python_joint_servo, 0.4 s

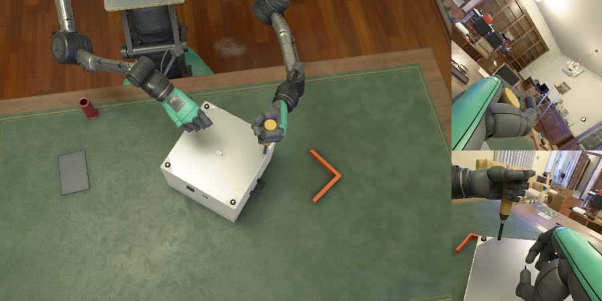R joints 70 3 -47 77 46 -60 32, 607 161 286, 5 49 -87, 86 42 28, 2, tips 18 34 106, 18 60 108, 6 43 74, -10 40 66, -21 39 60. L joints 59 44 -31 65 137 -35 12, 709 257 386, 25 -96 10, -96 -26 -9, 0, tips 36 -63 102, 20 -36 70, 6 -35 69, -9 -33 62, -22 -32 59. Torso joints 242. Base. Camera 1094 150 1296, -36 5 -93, 14 99 0
right.servo_j([1.226, 0.048, -0.827, 1.336, 0.798, -1.041, 0.552])
right.gripper.move(0.002)
right.move_thumb(0.018, 0.034, 0.106)
right.move_index(0.018, 0.060, 0.108)
right.move_middle(0.006, 0.043, 0.074)
right.move_ring(-0.010, 0.040, 0.066)
right.move_little(-0.021, 0.039, 0.060)
left.servo_j([1.038, 0.762, -0.549, 1.143, 2.386, -0.603, 0.205])
left.gripper.move(0.000)
left.move_thumb(0.036, -0.063, 0.102)
left.move_index(0.020, -0.036, 0.070)
left.move_middle(0.006, -0.035, 0.069)
left.move_ring(-0.009, -0.033, 0.062)
left.move_little(-0.022, -0.032, 0.059)
torso.move(0.242)
base.move(0.000, 0.000, 0.000)

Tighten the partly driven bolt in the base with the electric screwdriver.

right.servo_j([1.224, 0.052, -0.826, 1.344, 0.797, -1.044, 0.555])
right.gripper.move(0.003)
right.move_index(0.019, 0.059, 0.107)
right.move_middle(0.006, 0.044, 0.074)
left.servo_j([1.054, 0.772, -0.556, 1.156, 2.377, -0.596, 0.240])
left.move_thumb(0.035, -0.065, 0.102)
left.move_index(0.020, -0.044, 0.056)
left.move_middle(0.006, -0.045, 0.061)
left.move_ring(-0.009, -0.043, 0.057)
left.move_little(-0.021, -0.039, 0.049)
